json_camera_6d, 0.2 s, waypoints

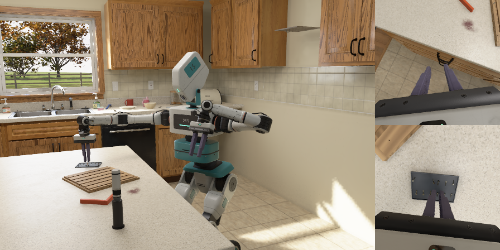R -645 223 2143, 2 97 24, -100 1 1, 11. L 39 149 1710, -25 95 -18, -79 -9 61, 40. Base. Camera 594, -1 -99 -16
{"right": {"position": [-0.645, 0.223, 2.143], "rotation": [-0.010, 0.243, -0.970, -1.000, 0.014, 0.014], "gripper": 0.011}, "left": {"position": [0.039, 0.149, 1.710], "rotation": [-0.560, -0.296, -0.774, -0.790, -0.090, 0.606], "gripper": 0.040}, "base": [0.000, 0.000, 0.000]}

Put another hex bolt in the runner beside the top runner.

{"right": {"position": [-0.645, 0.233, 2.144], "rotation": [-0.010, 0.241, -0.970, -1.000, 0.015, 0.014], "gripper": 0.011}, "left": {"position": [0.039, 0.149, 1.710], "rotation": [-0.560, -0.296, -0.774, -0.790, -0.090, 0.606], "gripper": 0.040}, "base": [0.000, 0.000, 0.000]}
